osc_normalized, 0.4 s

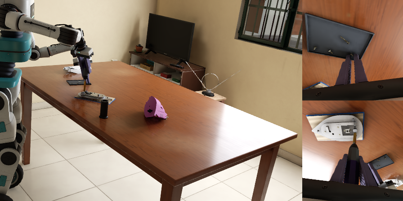R 457 37 158, 27 37 -89, -80 60 0, 29. L 477 268 19, 24 -29 -93, 76 65 0, 9. Base. Camera 335 -2084 726, 24 92 -32, 97 -21 12

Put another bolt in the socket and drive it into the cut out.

[-0.006, -0.004, -0.006, 0.000, 0.000, 0.000, 0.70, 0.000, 0.000, 0.000, 0.000, 0.000, 0.000, 1.00, 0.000, 0.000, 0.000]
